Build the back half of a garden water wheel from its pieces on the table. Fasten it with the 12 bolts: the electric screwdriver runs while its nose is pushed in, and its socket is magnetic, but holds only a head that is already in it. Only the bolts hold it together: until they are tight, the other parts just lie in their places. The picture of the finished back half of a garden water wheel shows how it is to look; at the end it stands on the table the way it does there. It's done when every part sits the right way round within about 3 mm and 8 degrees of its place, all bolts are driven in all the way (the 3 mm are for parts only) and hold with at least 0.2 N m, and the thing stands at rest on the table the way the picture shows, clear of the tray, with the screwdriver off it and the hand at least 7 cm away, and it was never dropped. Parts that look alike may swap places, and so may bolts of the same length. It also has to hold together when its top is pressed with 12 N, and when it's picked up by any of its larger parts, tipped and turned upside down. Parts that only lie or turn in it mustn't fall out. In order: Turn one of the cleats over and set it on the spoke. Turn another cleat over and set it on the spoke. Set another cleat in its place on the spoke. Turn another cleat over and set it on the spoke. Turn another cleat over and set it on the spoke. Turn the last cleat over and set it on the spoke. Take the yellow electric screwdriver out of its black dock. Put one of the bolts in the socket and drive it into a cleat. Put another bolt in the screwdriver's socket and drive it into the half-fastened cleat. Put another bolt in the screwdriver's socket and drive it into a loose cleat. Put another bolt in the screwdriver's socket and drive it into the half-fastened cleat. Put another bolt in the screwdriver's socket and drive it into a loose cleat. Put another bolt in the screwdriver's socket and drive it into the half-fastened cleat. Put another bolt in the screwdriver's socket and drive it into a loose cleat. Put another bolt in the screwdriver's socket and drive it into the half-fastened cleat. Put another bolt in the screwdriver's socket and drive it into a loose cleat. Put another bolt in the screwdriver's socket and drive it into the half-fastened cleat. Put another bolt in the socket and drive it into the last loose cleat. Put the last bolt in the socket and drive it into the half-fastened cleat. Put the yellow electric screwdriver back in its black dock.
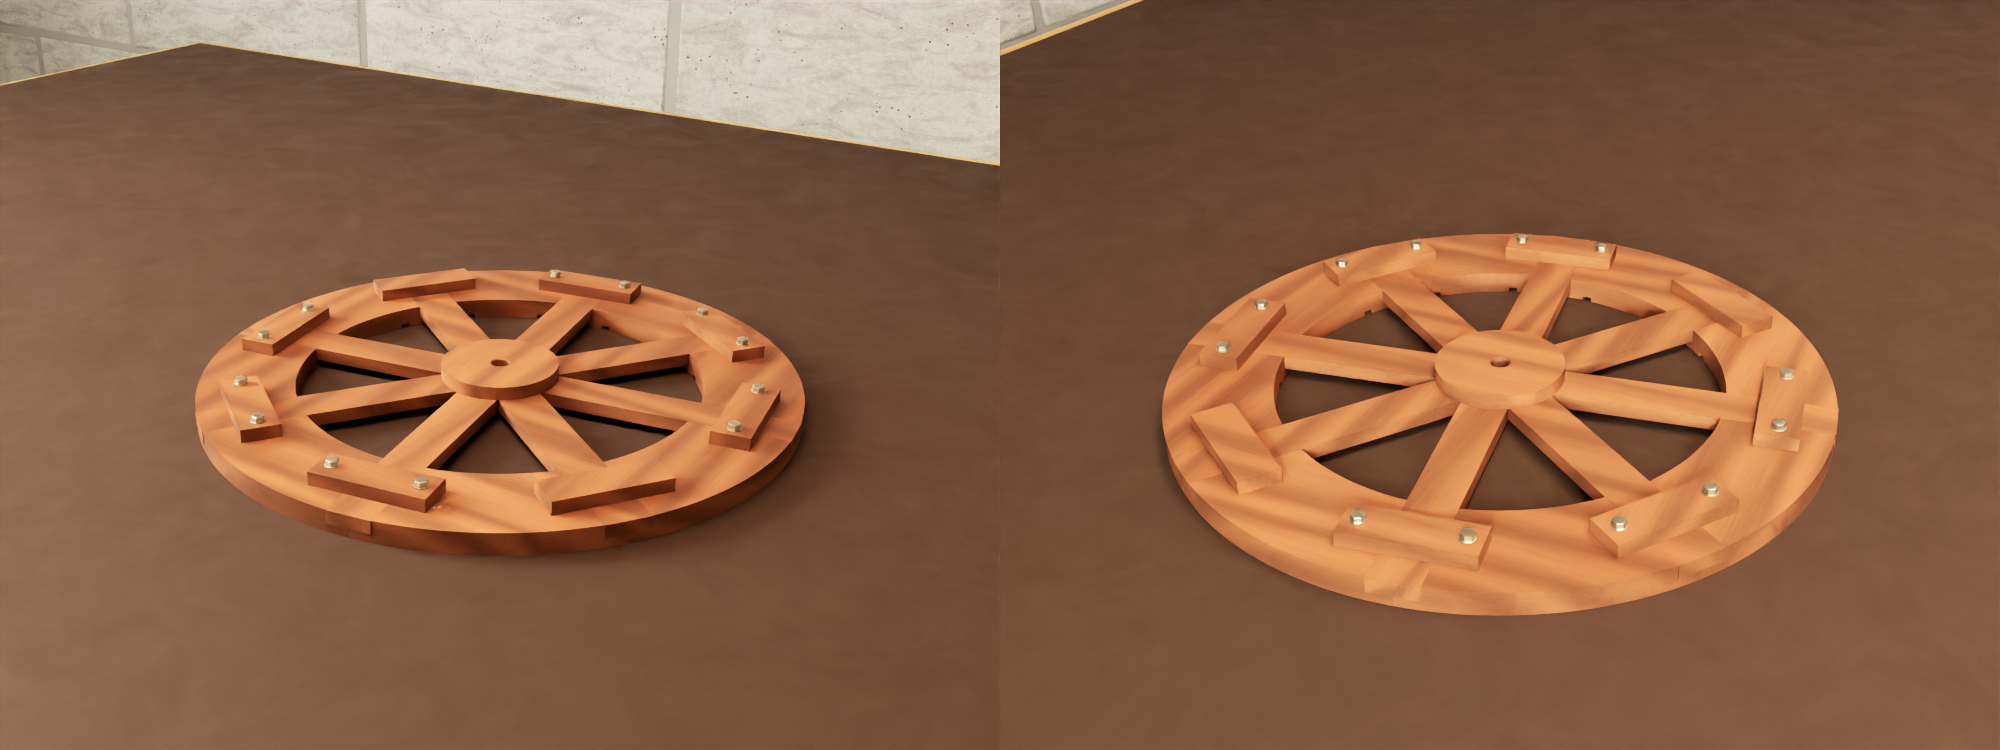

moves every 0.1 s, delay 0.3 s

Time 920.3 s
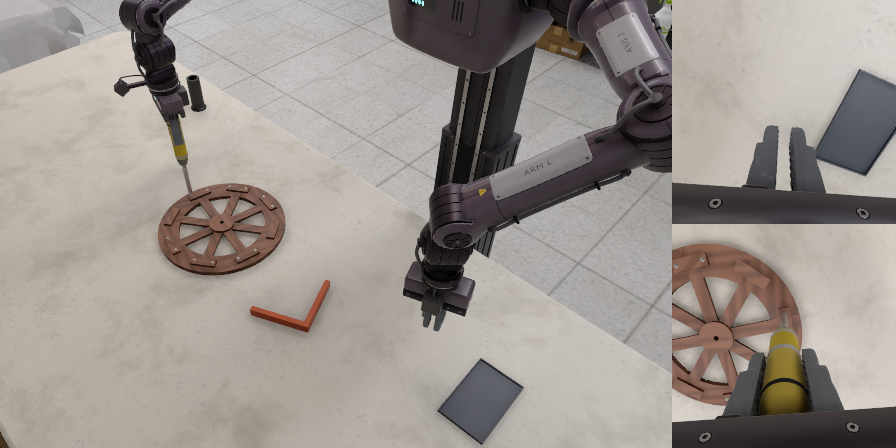C545 R405695525500600497454503589029e451603581 L543714405500600500591500458009e601597396

R501499497502500500500
R502500497502500500500
R502501498502500500500
hold
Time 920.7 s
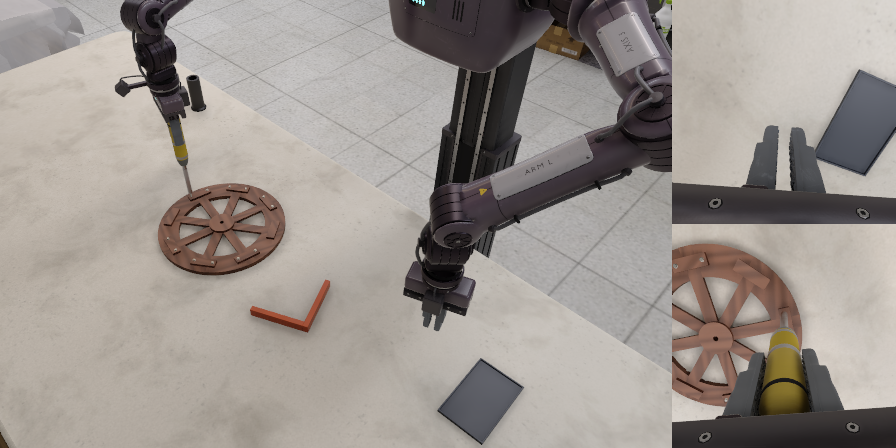C545 R405695524499600498454501589029e451604579 L543714405500600500591500458009e601597396

R501498500
hold
hold
hold
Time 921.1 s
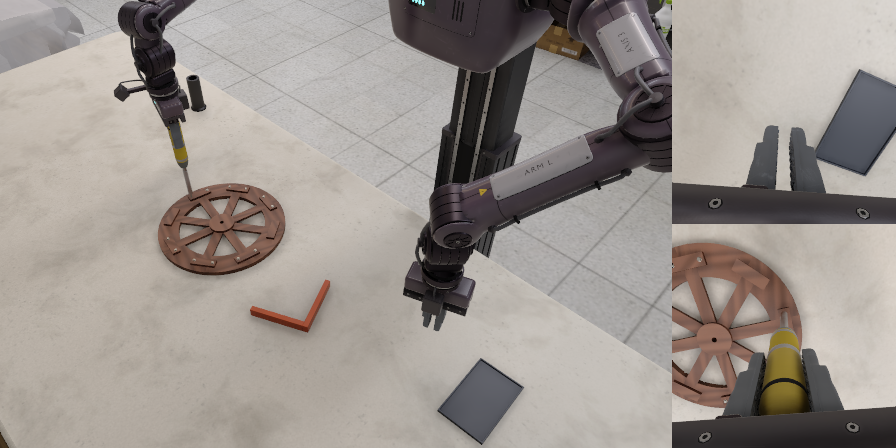C545 R405696523500600500454500589029e450605577 L543714405500600500591500458009e601597396

R502498500
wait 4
R502501500
R503504500
R503504500
R502503500
R502504500
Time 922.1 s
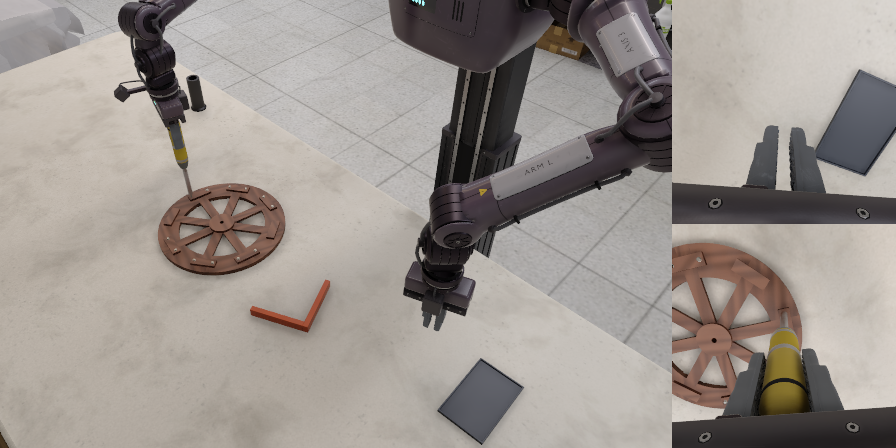C545 R405697523500600500454499589029e450605577 L543714405500600500591500458009e601597396

R502505500
R501505500
hold
R501504500
